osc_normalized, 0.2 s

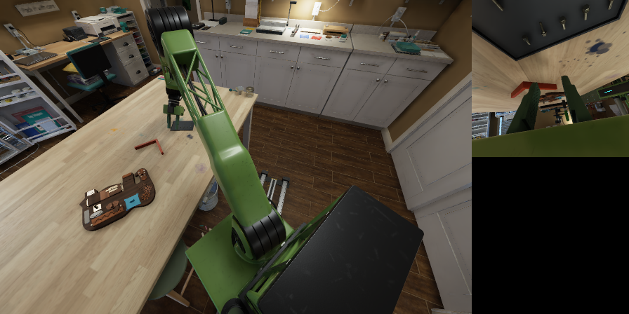R 829 -47 49, -44 51 -74, -76 -65 0, 40. Base. Camera -3 146 710, 48 -41 -78, -65 -76 0

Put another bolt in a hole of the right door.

[0.024, -0.131, -0.037, 0.158, 0.144, 0.070, 0.23, 0.000, 0.000, 0.000]
